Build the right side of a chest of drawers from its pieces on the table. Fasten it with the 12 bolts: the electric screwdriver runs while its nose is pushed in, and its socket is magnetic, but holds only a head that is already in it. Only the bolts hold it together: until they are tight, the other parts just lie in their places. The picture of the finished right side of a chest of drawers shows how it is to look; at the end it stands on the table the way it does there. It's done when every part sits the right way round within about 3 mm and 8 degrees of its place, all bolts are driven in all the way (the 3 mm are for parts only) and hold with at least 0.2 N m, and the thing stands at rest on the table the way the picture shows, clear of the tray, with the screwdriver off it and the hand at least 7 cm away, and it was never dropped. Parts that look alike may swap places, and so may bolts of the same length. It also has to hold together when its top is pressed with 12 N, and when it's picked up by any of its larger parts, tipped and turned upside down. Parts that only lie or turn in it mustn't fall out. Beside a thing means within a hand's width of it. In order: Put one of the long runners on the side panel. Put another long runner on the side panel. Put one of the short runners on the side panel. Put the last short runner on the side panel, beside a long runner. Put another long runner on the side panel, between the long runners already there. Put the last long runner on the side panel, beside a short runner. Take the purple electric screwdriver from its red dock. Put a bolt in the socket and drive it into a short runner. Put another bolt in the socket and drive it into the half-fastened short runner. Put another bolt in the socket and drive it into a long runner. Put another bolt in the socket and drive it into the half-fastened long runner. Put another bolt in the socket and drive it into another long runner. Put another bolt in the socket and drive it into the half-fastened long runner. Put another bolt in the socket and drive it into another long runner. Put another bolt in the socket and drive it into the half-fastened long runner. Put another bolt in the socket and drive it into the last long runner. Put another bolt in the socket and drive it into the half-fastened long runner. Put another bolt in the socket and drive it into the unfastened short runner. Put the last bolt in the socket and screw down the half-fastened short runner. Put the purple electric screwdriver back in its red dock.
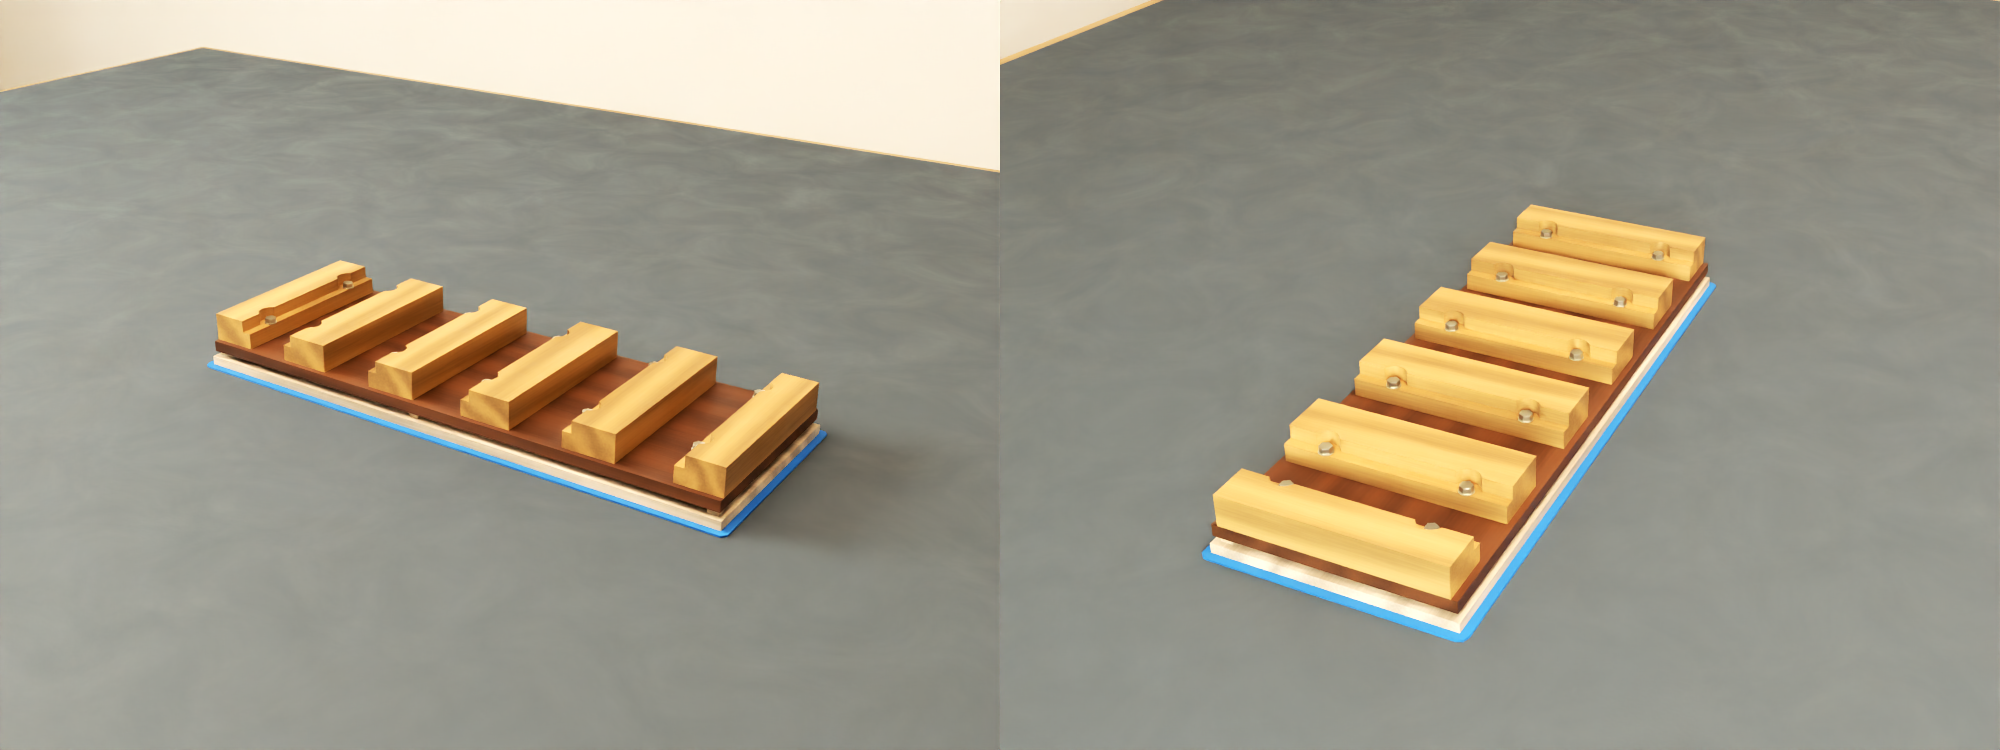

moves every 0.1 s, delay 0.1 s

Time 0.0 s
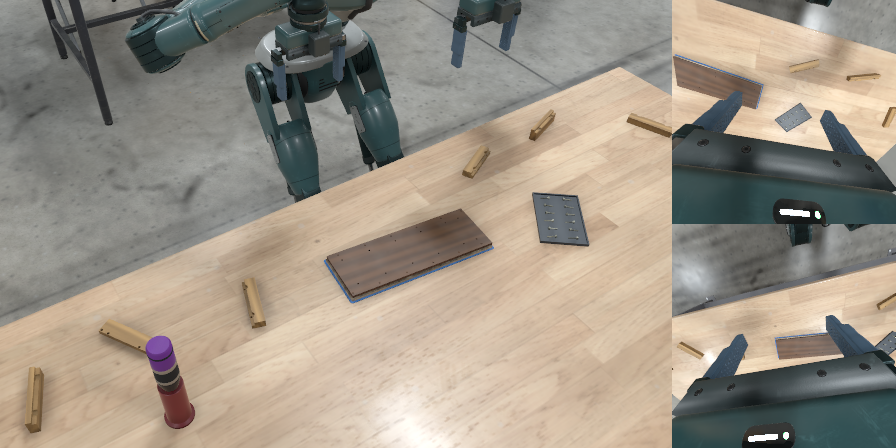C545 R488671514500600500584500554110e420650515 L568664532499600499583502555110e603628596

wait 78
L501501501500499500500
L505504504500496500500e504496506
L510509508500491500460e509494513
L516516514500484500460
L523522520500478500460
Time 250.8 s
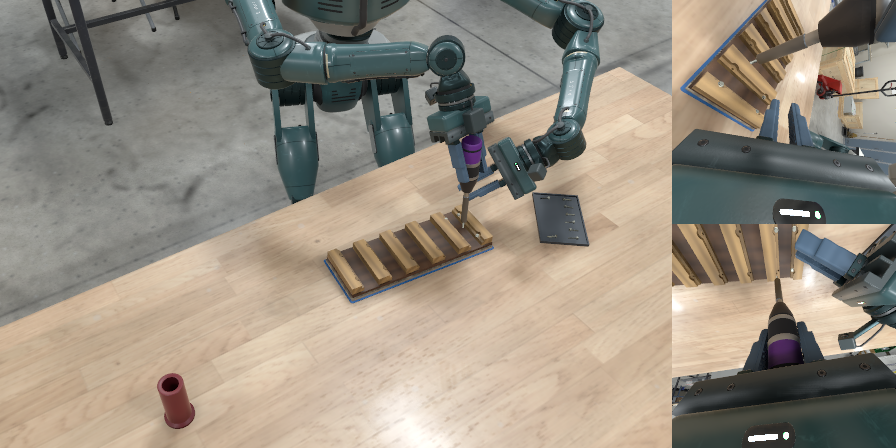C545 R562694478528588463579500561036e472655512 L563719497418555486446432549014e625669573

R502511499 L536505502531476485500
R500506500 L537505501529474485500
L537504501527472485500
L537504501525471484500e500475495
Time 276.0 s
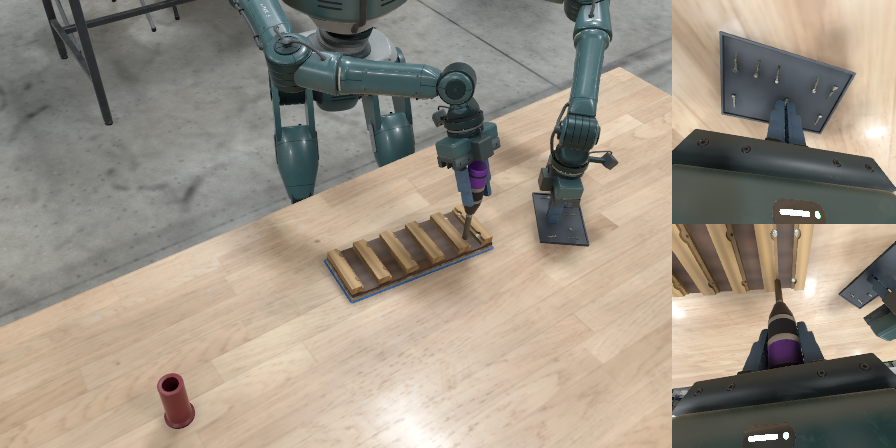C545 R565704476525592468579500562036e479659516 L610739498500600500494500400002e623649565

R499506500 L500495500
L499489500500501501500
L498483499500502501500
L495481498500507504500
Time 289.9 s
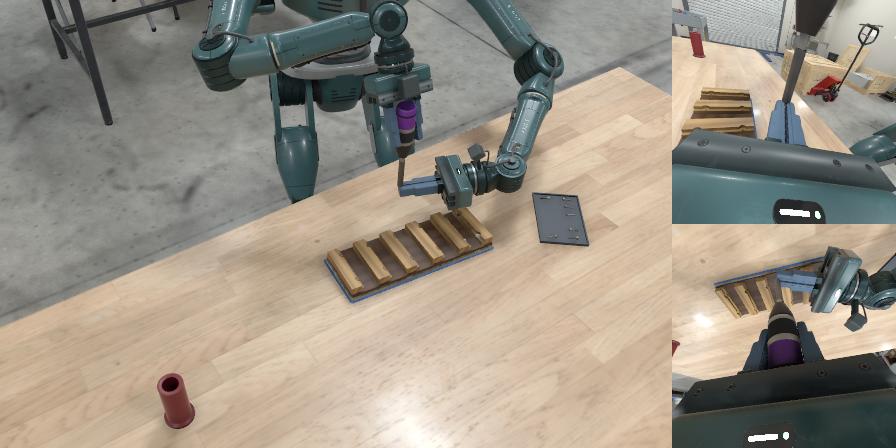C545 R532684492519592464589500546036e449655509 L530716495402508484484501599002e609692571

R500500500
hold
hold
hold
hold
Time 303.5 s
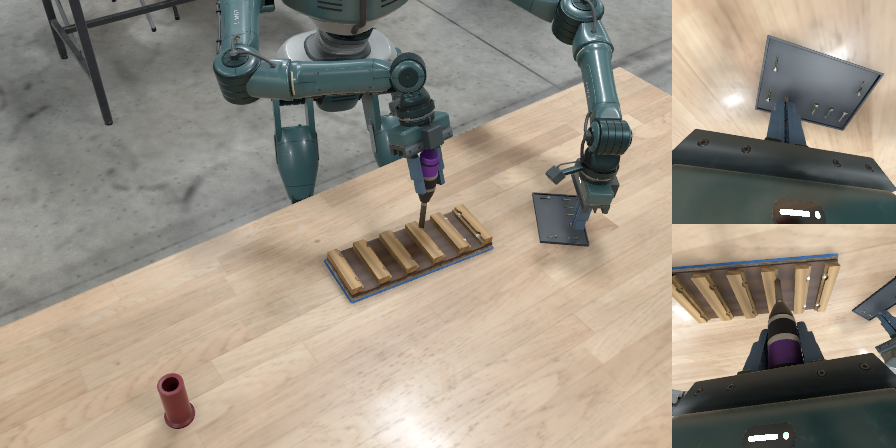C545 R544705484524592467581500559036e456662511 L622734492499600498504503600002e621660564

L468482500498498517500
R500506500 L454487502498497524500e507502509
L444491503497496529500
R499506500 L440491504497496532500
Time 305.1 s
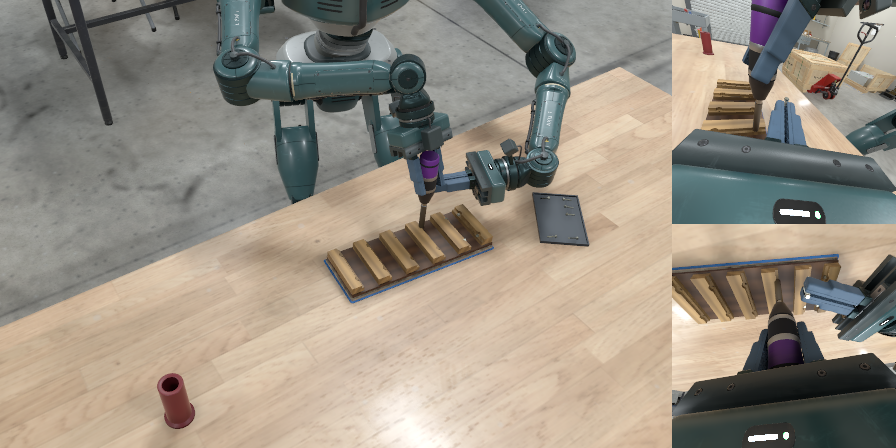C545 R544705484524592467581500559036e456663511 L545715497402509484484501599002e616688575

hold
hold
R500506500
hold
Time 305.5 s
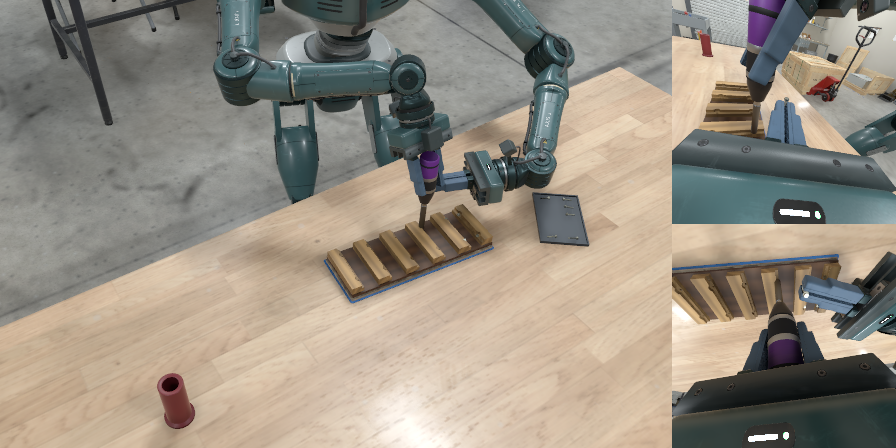C545 R544705483524592468581500559036e456663511 L545715497402508484484500599002e615689575

hold
hold
hold
R500506500
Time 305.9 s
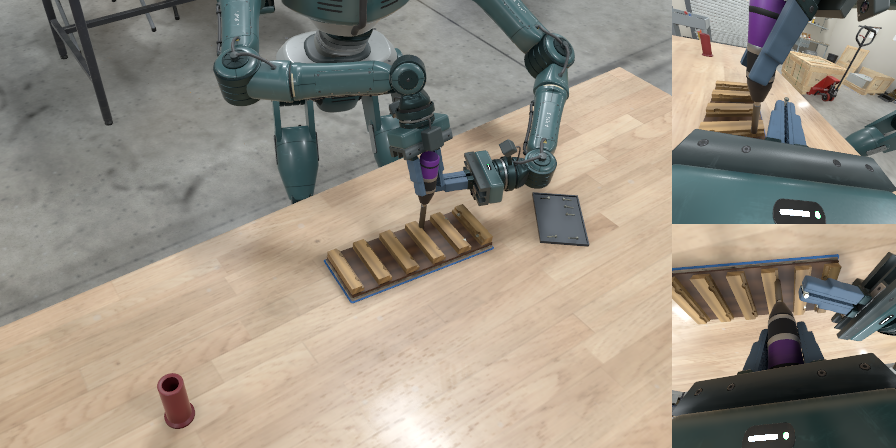C545 R544706483524592468581500559036e456663511 L545715497402508484484500599002e616689575

hold
hold
R500506500
hold
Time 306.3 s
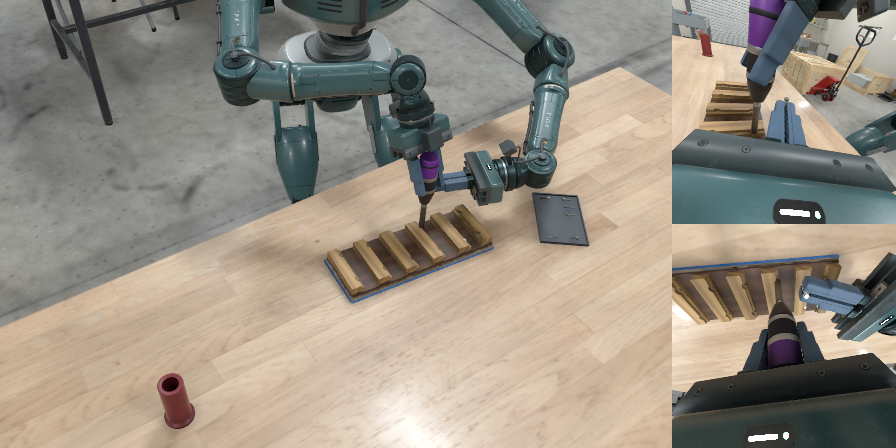C545 R544706483524592467581500559036e456663511 L545715497402508484484500599002e616689575

hold
R500506500
hold
R500506500
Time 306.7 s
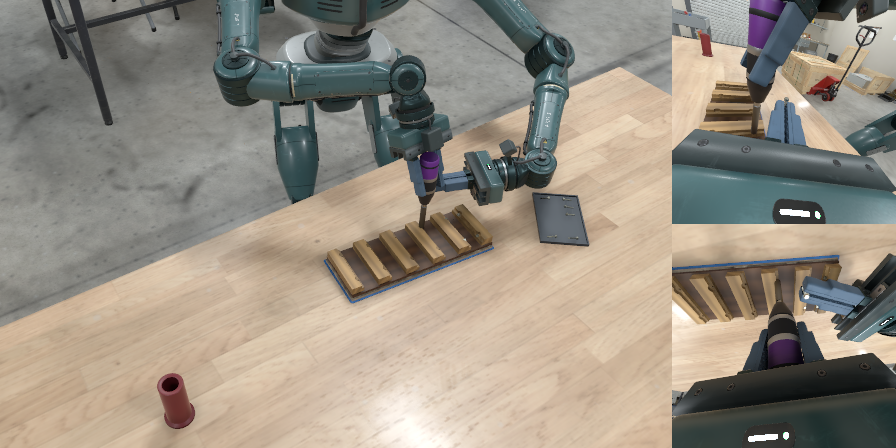C545 R544706484524592468580500560036e456663511 L545715497402508484484500599002e616689575

hold
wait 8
L499500500
R500504500 L493500499
R500501500 L487501498
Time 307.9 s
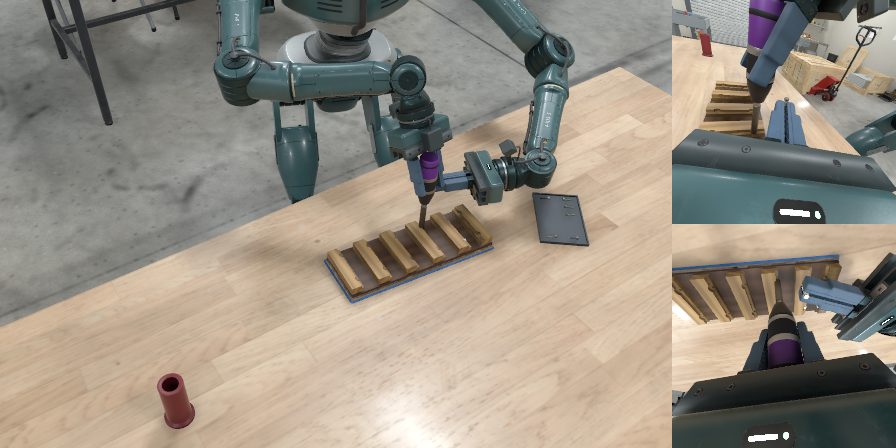C545 R544706483524592467581500559036e456663511 L545715497402508484484500599002e616689575

R500498500 L478502497
R500498500 L473503496
R500497500 L472502497
R500494500 L477502497
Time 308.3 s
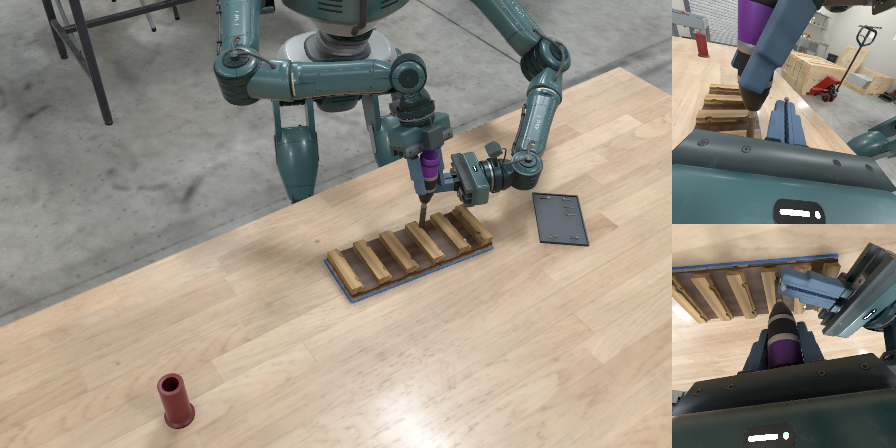C545 R544705483523592468581500559036e456663511 L537715496402508484484500599002e612691573

R500491500 L486501499
R501487501 L494500500
R501485500 L499500500
R500480500
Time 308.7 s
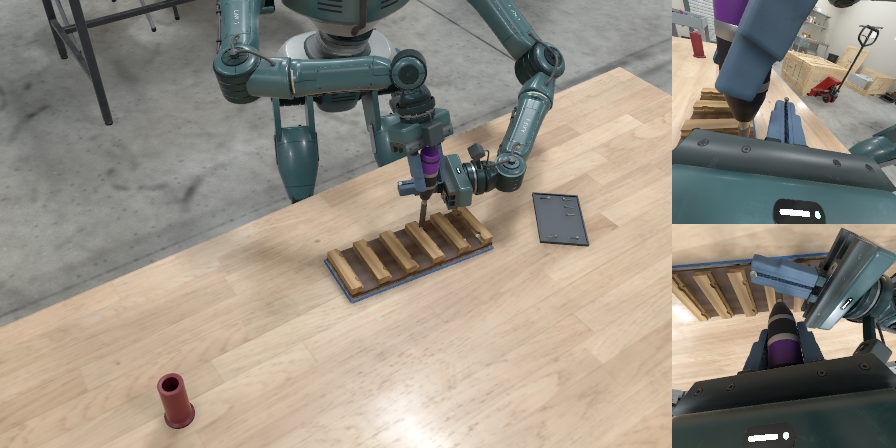C545 R544702483524592468581500559036e457661511 L530716495402508484484500599002e610692571

R497473501500501500500
R493466504500502500500
R487463509500504500500e494486498
R482462513500506500500
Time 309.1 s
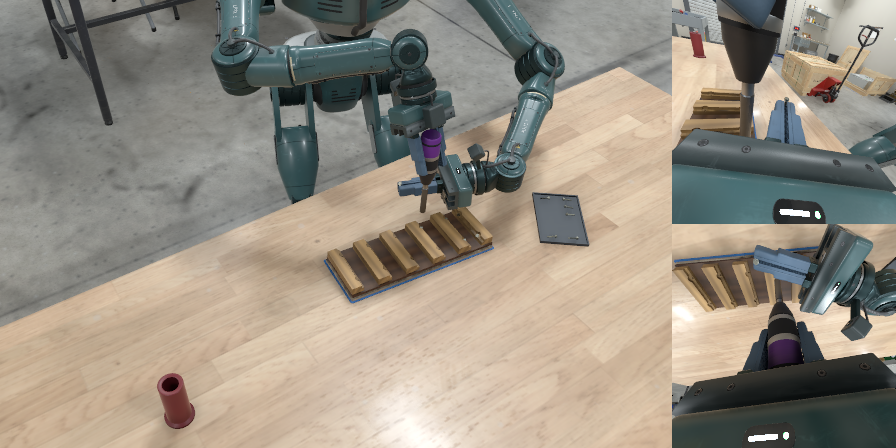C545 R543692484523592467582500558036e456656510 L530716495402508484484500599002e610692571

R478467515500508500500
R478473514500508500500
R483483512500506500500
R489491509500504501500
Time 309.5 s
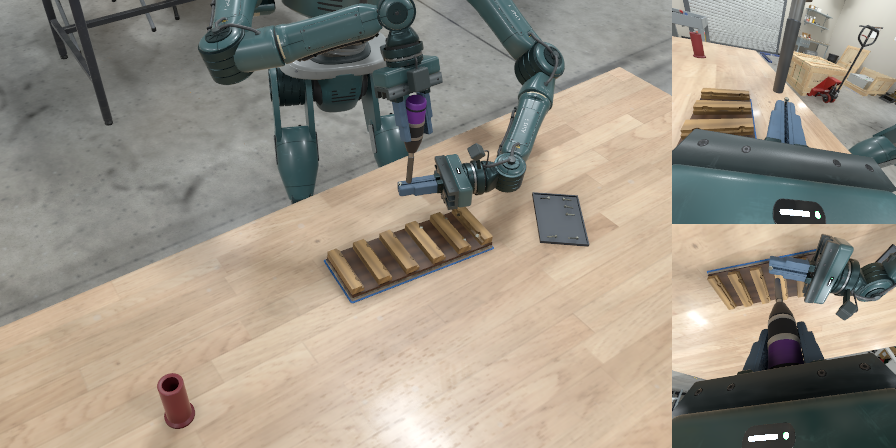C545 R535678490520591465587500549036e451650509 L530716495402508484484500599002e610692571

R495498505
R499501502
R500502500
hold
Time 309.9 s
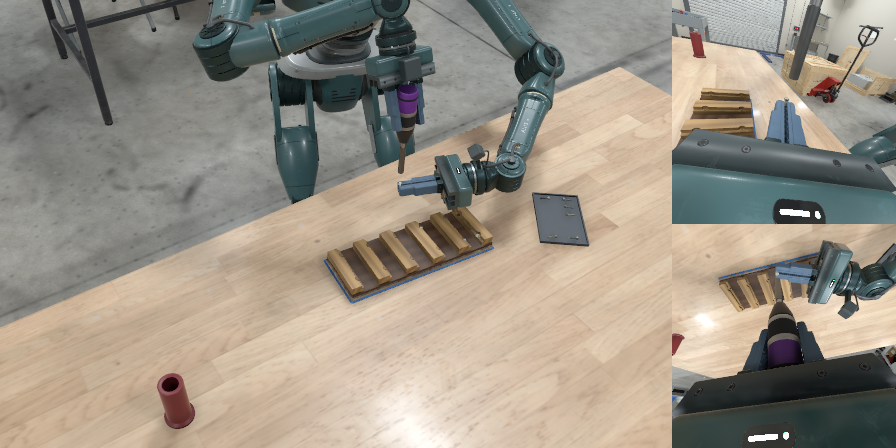C545 R532676492518592464589500546036e450649509 L530716495402508484484500599002e610692571

hold
hold
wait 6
R500506500
R500514500
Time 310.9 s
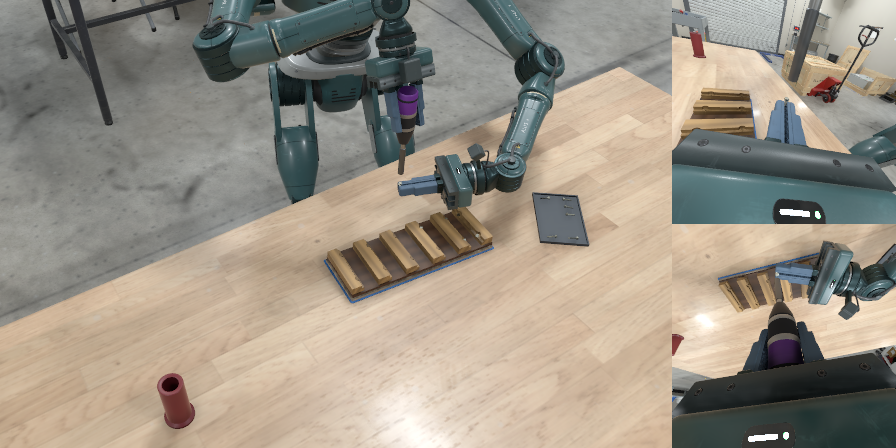C545 R532677492518592464589500546036e450650509 L530716495402508484484500599002e610692571

R499516500
R499510500
R500505500
R500504500
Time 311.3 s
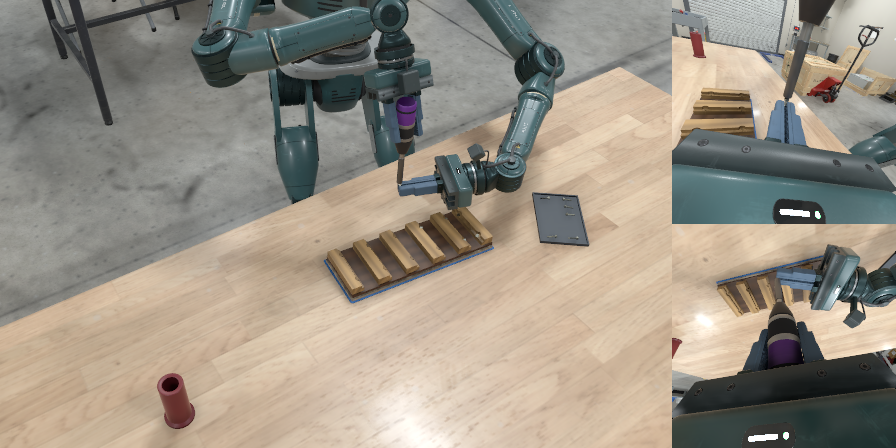C545 R532682492518592464589500546036e449652509 L530716495402508484484500599002e610692571

R500504500
R499505500
R500505500
R500506500
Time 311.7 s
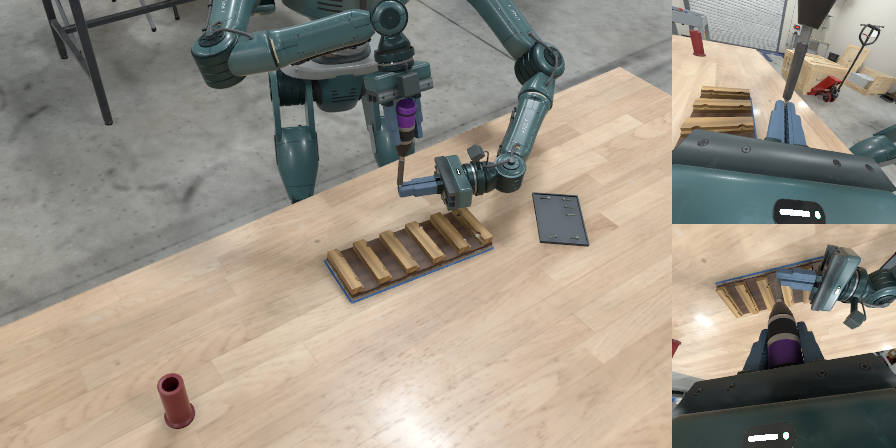C545 R532684492519592465589500546036e449653509 L530717495402509484484500599003e610692571

R499506501
R499505501
L500497500
hold
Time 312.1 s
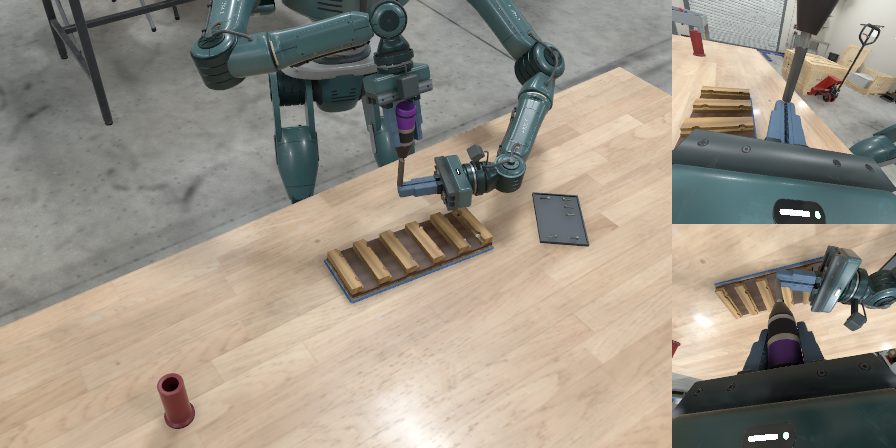C545 R532684492519591464589500546036e448654509 L530716495402509484484500599002e610692571

R499504500
R500503500
R499501500
R499499500
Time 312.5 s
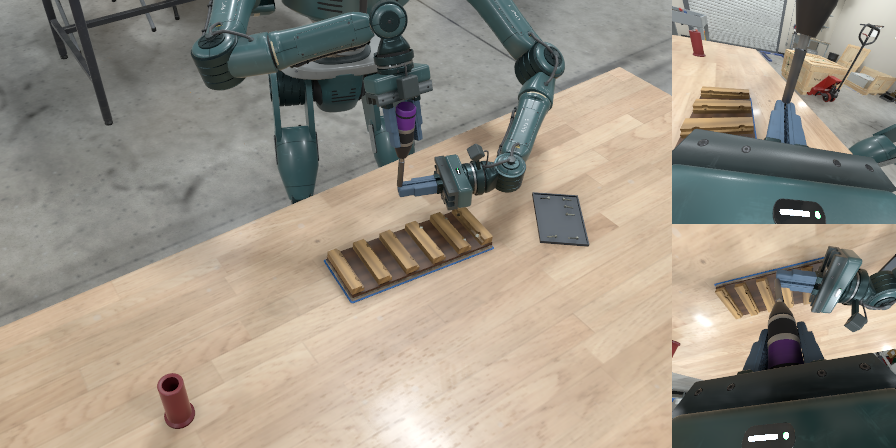C545 R532685492519592464589500546036e448654509 L530716495402509484484500599003e610692571

R499499500
R500499500
hold
hold
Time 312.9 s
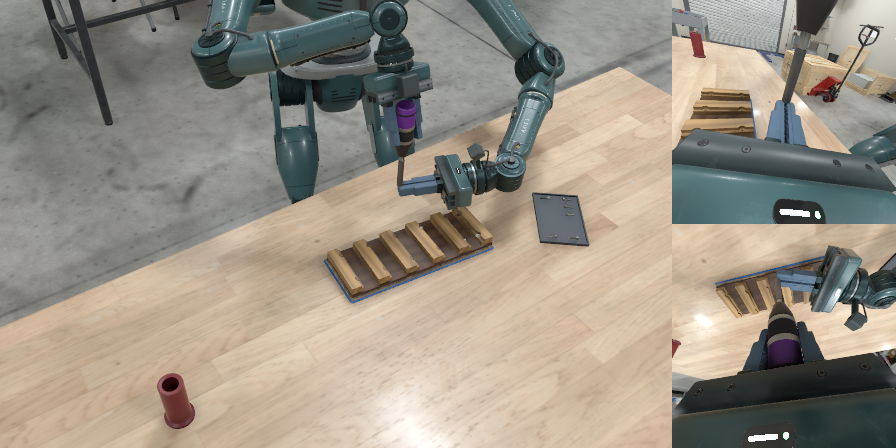C545 R532684492519592464589500546036e448653509 L530716495402508484484500599002e610692571

hold
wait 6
L500500500500500500514
L500500500500500500510
hold
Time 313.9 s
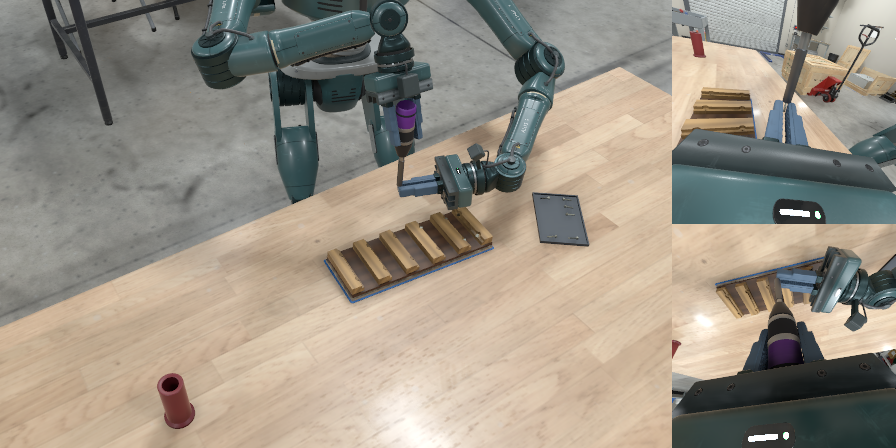C545 R532684492518592465589500546036e448653509 L530716495402508484484500599010e610692571

hold
R500498500
R500496500 L504499501
R501493500 L508499502
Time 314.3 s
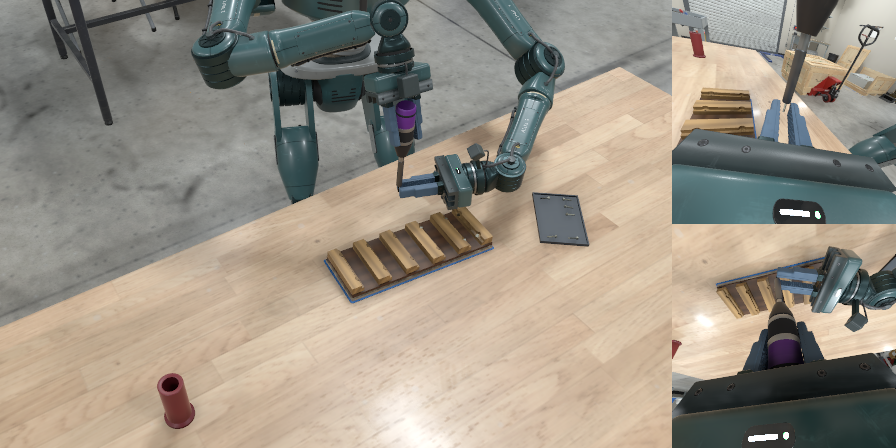C545 R532684492518592465589500546036e449653509 L530716495402508484484500599012e610692571

R504491497500499499500 L517500502500500497505
R508492492499498499500 L526501503500500493500
R514498483498497499500 L537503503500500487497
R521505476497496498500 L546506505500501481500
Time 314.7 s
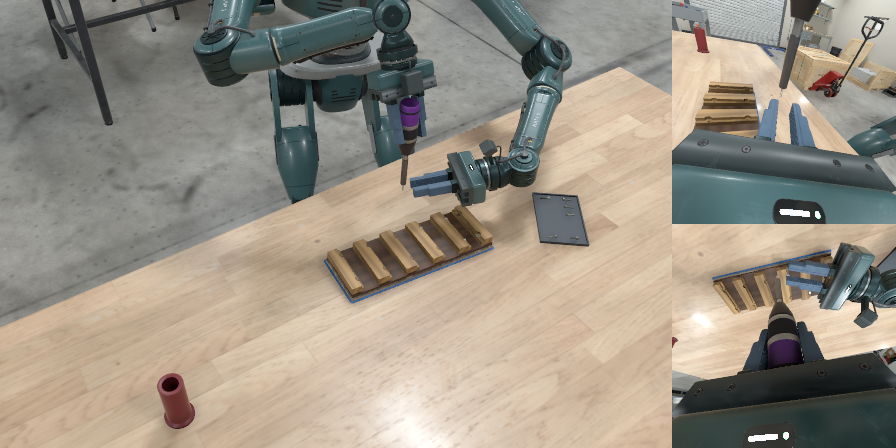C545 R534681489520591464588500548036e450652509 L539716496402515484484501599017e614689573

R526514470497495498500 L553509505501501475500
R529520467497494498500 L557510505501501472500e524462506
R526524470497495498500 L559510505502502471500
R521525476497496498500 L560509504502502470500
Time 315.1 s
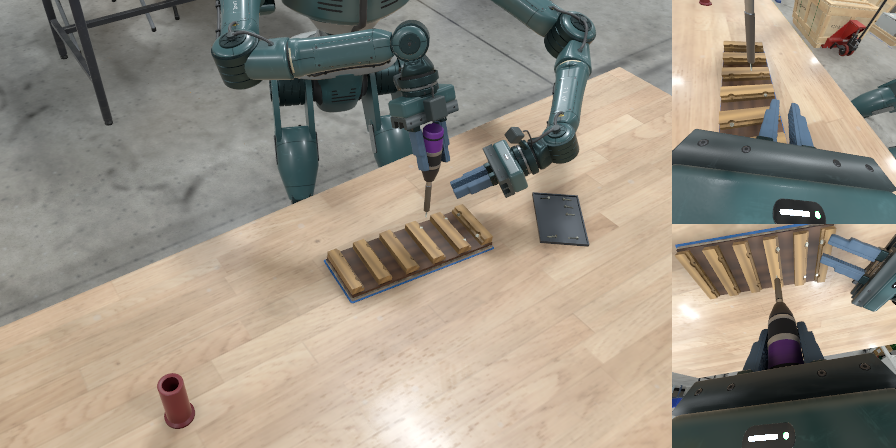C545 R545688477524589462584500554036e457653510 L561719499414548486487506599014e624677576

R513521484497497498500 L559508504502502470500
R507517491e505513502 L557507504502503470500
R503511497 L558506504502503470500
R501507500 L560505503502503470500e504478499
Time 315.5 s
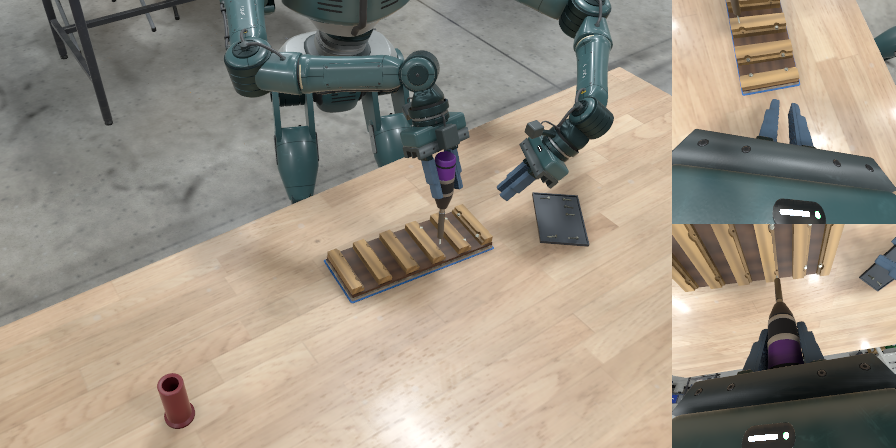C545 R550697471527588461582500557036e462658511 L586722500441580490493507599014e629665577

R500502500 L562505503503503470500
R499501500500499500500 L561505503503503471500
L554508504503503474500
L546509504503503478500
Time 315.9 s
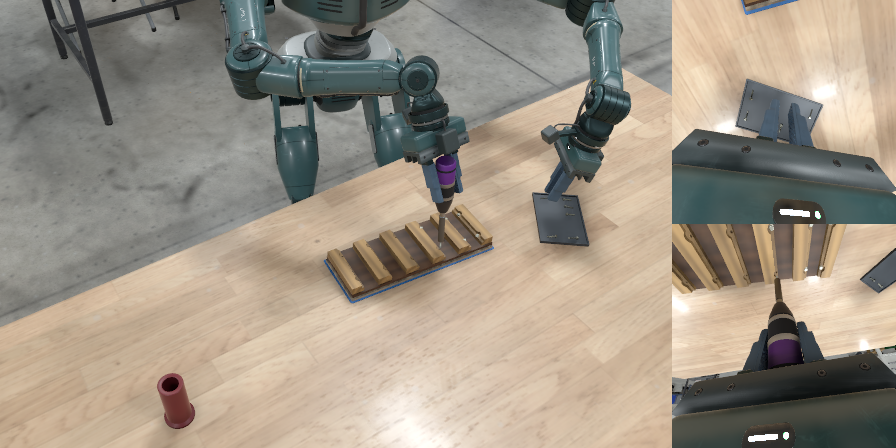C545 R550698470528588461582500557036e462660511 L611724502479598495499505600014e630657577

L532511504502502484500
L520511502501501490500
L510510502501500495500
L503507501
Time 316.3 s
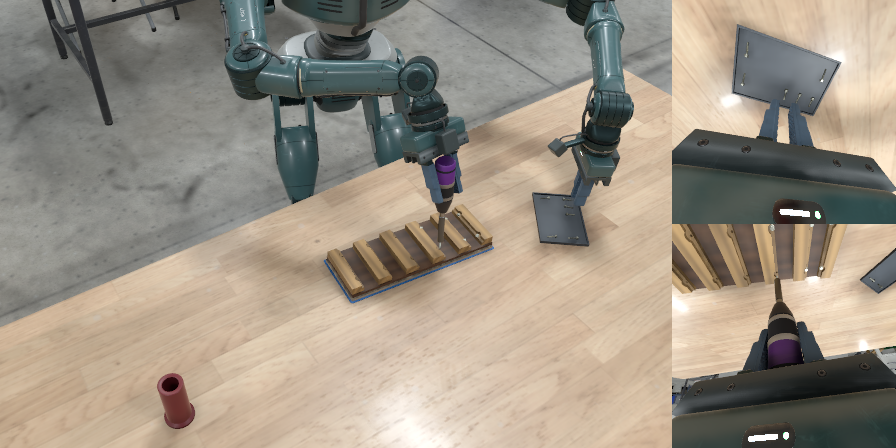C545 R550698471528588461582500558036e462660511 L624728503499600498502502600014e630656576

L500504500500500499500
hold
hold
hold
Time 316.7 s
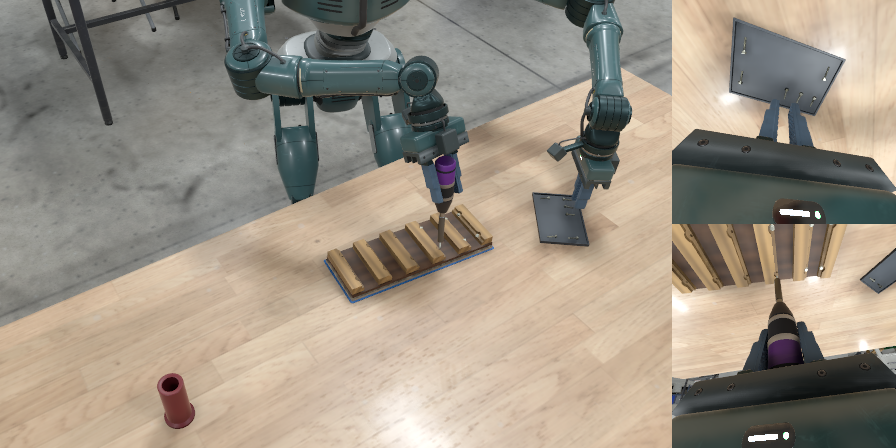C545 R550698471528588461582500558036e462660511 L624730503500600498502502600014e629657575

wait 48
R500500501 L500503501500500500497
R500504502 L500509501500500500496
R500506502 L500515501500499500500
R500505501 L499519500
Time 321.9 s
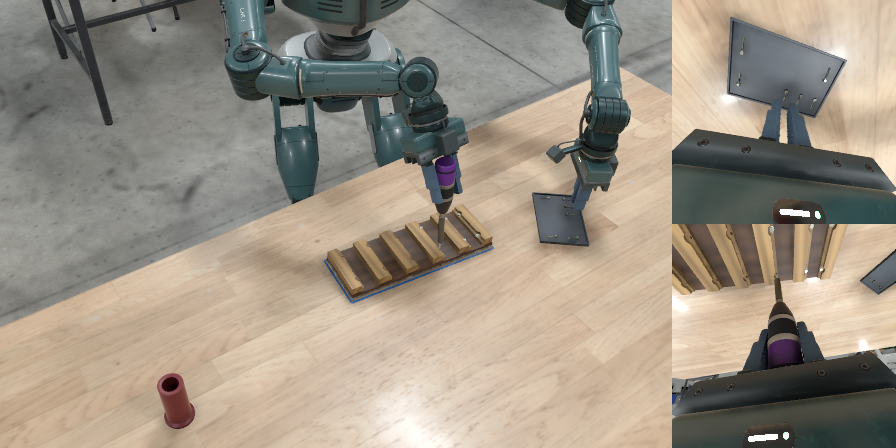C545 R550699471528588461582500558036e462660511 L624732503500600498502502600010e629657575

R500503500 L499517500
R499502500 L500511500
L501506500
R499500501 L501503500
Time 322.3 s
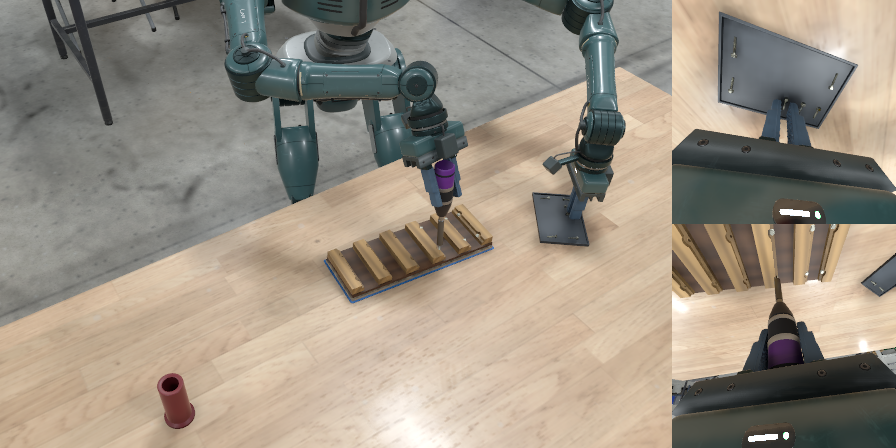C545 R550701471528588461582500558036e462661511 L624738503500600498501502600010e628660574

hold
hold
R501499500502500501500
R502500497504500503500
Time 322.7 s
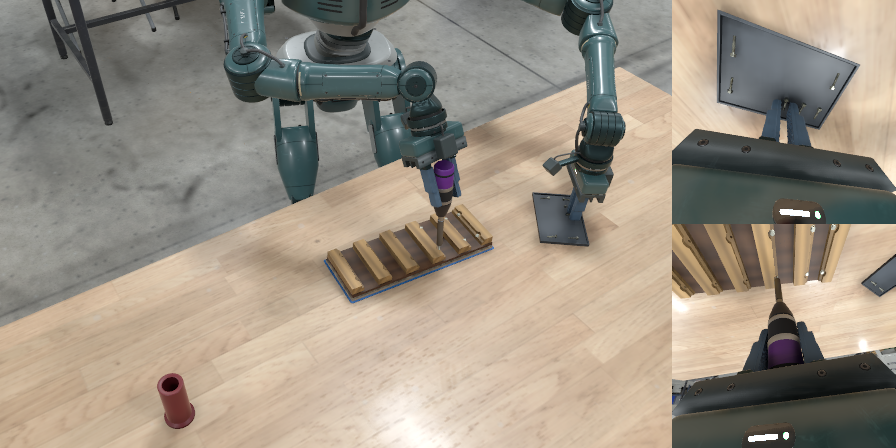C545 R550701471528588461582500558036e461661511 L624739503500600498501502600010e628660574

R504500495505500504500
R504500495504500503500
R503499496503500502500
hold
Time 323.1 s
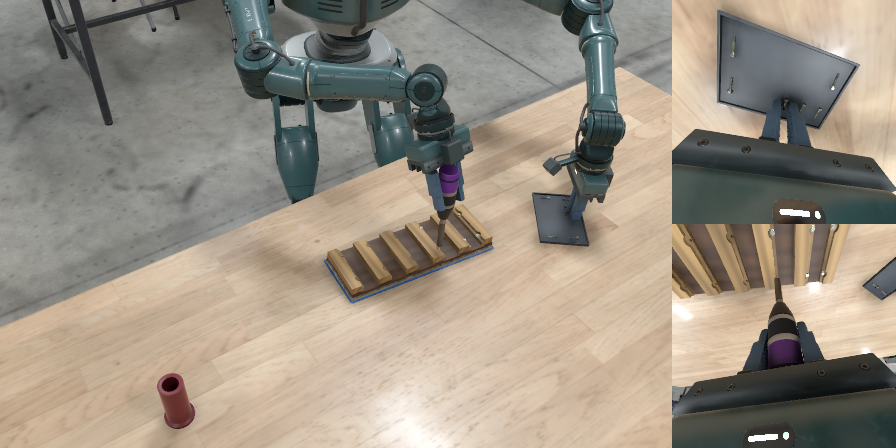C545 R551702469524591466582500558036e466660512 L624739503500600498501502600010e628660574

hold
hold
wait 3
L500501500500500500497
R500501500
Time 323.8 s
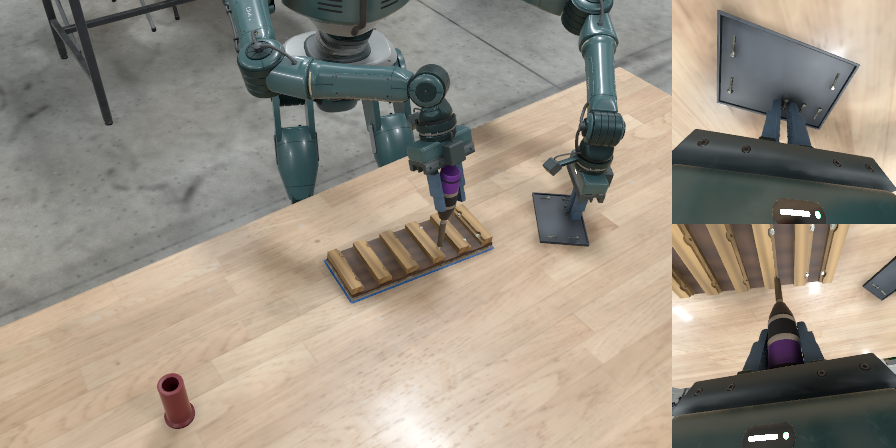C545 R551702469523592467582500558036e467659512 L624739503500600498501502600010e628660574

R500503500
R500504500 L500501500500500500497
R500503500
R500503500
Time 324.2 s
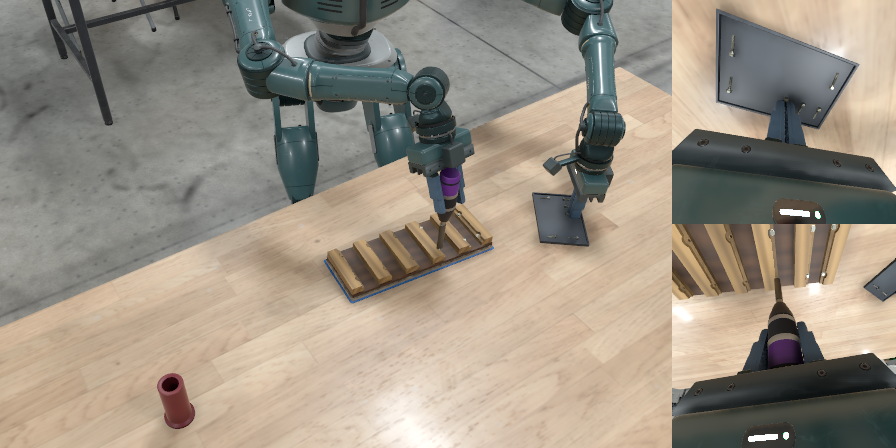C545 R551703469523592467582500558036e467660512 L624739504500600499501501600001e628660574

R500503500
R500504500
R500506500
R500507500 L500501499500500500509
